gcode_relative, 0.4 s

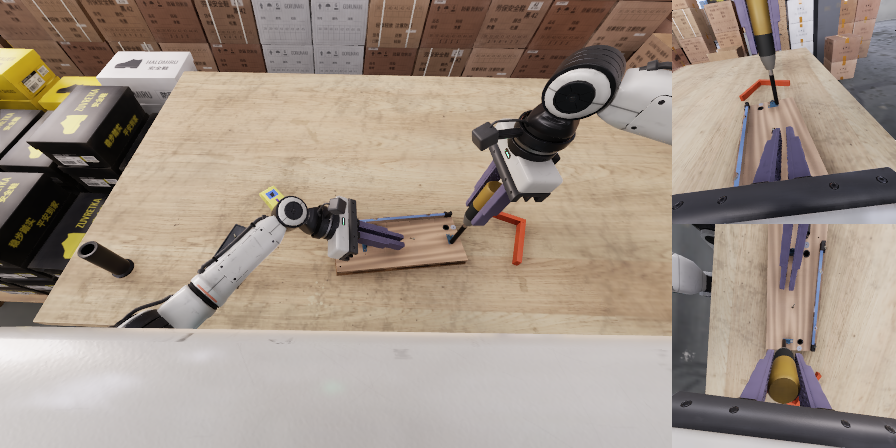R 434 -274 165, 1 0 -100, 100 1 1, 34. L 422 -136 53, 1 -90 -43, -100 0 0, 9. Base. Camera 138 1 596, 52 1 -86, 1 -100 0

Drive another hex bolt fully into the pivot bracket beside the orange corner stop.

T1 G91 G1 X2.7 Y0.5 Z-0.2 A0.0 B0.0 C0.0 S24.3
T2 G91 G1 X0.0 Y0.0 Z0.0 A0.0 B0.0 C0.0 S9.5
